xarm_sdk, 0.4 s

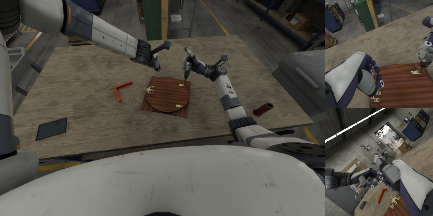R 582 -165 218, -29 95 8, 95 27 17, 0, tips 68 94 80, 22 35 64, 5 32 59, -11 29 55, -28 36 67. L 606 -56 179, 0 -34 -94, -100 -1 0, 0, tips 18 -38 106, 19 -57 108, 6 -43 74, -10 -40 66, -21 -39 59. Base. Camera 114 -8 605, 49 -6 -87, -13 -99 0
right.set_servo_cartesian([582.5, -164.7, 218.2, 64.4, -78.8, -137.9])
right.set_gripper_position(0)
right.move_thumb(67.8, 93.7, 79.7)
right.move_index(22.3, 35.4, 64.3)
right.move_middle(5.5, 31.7, 58.6)
right.move_ring(-11.3, 28.5, 55.1)
right.move_little(-27.5, 35.6, 66.9)
left.set_servo_cartesian([605.7, -56.0, 178.8, -180.0, -20.1, -89.7])
left.set_gripper_position(0)
left.move_thumb(17.8, -37.7, 106.3)
left.move_index(18.5, -56.7, 107.7)
left.move_middle(6.1, -43.4, 74.0)
left.move_ring(-9.6, -40.1, 65.9)
left.move_little(-21.4, -38.9, 59.2)
base.move(0.0, 0.0, 0.0)

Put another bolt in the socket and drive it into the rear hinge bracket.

right.set_servo_cartesian([583.4, -165.6, 213.9, 63.2, -78.9, -136.6])
right.move_thumb(63.8, 96.0, 79.7)
right.move_index(22.5, 36.0, 60.9)
right.move_middle(4.7, 35.7, 56.4)
right.move_ring(-11.0, 30.8, 52.0)
right.move_little(-27.8, 36.6, 63.5)
left.set_servo_cartesian([606.7, -56.2, 178.1, -180.1, -20.1, -89.6])
left.move_thumb(17.9, -37.8, 106.3)
left.move_index(18.3, -56.7, 107.8)
left.move_middle(5.7, -43.7, 74.0)
left.move_ring(-9.6, -40.1, 66.1)
left.move_little(-21.2, -39.0, 60.0)
base.move(0.0, 0.1, 0.0)
